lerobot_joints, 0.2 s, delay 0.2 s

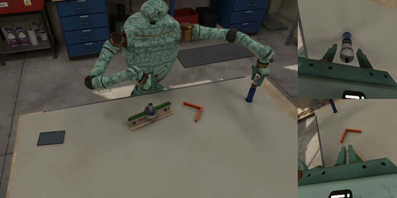R joints 53 44 -47 131 -127 69 -25, 433 -37 189, 22 80 -56, 96 -27 0, 9. L joints 96 71 -80 66 124 -115 -58, 504 587 169, 0 0 -100, 100 -1 0, 62. Torso joints 249. Base. Camera 1552 -437 1159, -72 20 -66, 27 96 0
{"right_j1.pos": 52.6, "right_j2.pos": 43.8, "right_j3.pos": -46.7, "right_j4.pos": 130.9, "right_j5.pos": -126.8, "right_j6.pos": 69.0, "right_j7.pos": -24.9, "right_grip.pos": 8, "left_j1.pos": 96.2, "left_j2.pos": 71.4, "left_j3.pos": -79.9, "left_j4.pos": 66.0, "left_j5.pos": 124.4, "left_j6.pos": -114.7, "left_j7.pos": -58.3, "left_grip.pos": 56, "t1.pos": 249.4, "forward.pos": 0.0, "left.pos": 0.0, "turn_left.pos": 0.0}

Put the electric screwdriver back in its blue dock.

{"right_j1.pos": 52.6, "right_j2.pos": 43.8, "right_j3.pos": -46.7, "right_j4.pos": 130.9, "right_j5.pos": -126.8, "right_j6.pos": 69.0, "right_j7.pos": -25.0, "right_grip.pos": 9, "left_j1.pos": 104.9, "left_j2.pos": 69.6, "left_j3.pos": -78.7, "left_j4.pos": 63.5, "left_j5.pos": 131.4, "left_j6.pos": -129.7, "left_j7.pos": -50.4, "left_grip.pos": 56, "t1.pos": 249.4, "forward.pos": 0.0, "left.pos": 0.0, "turn_left.pos": 0.0}
